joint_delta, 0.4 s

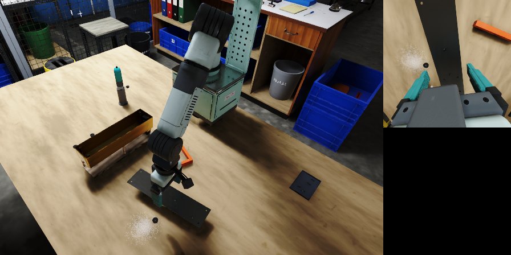R joints -44 58 -20 89 29 38 88, 465 244 83, 0 0 -100, -98 -19 0, 94. Camera 754 585 790, -55 -48 -68, -69 72 4

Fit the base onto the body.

R501507502501501493497500
